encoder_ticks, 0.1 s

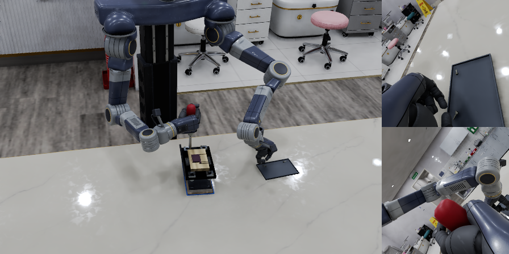R joints 43 9 -51 91 105 -95 5, 301 16 248, -77 63 8, 63 77 9, 0, tips 35 62 103, 20 36 71, 5 36 68, -9 32 63, -22 31 60. L joints 30 66 -106 69 58 -105 160, 456 265 24, -2 3 -100, 39 -92 -4, 0, tips 18 -36 107, 19 -58 108, 6 -44 74, -10 -40 66, -22 -39 60. Torso joints 591. Base. Camera 1620 -558 1149, -76 32 -57, 38 93 2
2541,2154,1463,3079,3238,971,2109,0,35,62,103,20,36,71,5,36,68,-9,32,63,-22,31,60,2387,2798,845,2835,2713,855,3870,0,18,-36,107,19,-58,108,6,-44,74,-10,-40,66,-22,-39,60,591,0,0,2048

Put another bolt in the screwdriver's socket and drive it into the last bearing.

2540,2150,1464,3062,3244,969,2106,0,34,65,102,22,46,55,5,45,56,-11,44,54,-23,41,48,2387,2799,845,2833,2712,857,3867,0,18,-36,106,18,-58,108,6,-44,74,-10,-40,66,-21,-39,59,590,0,0,2048
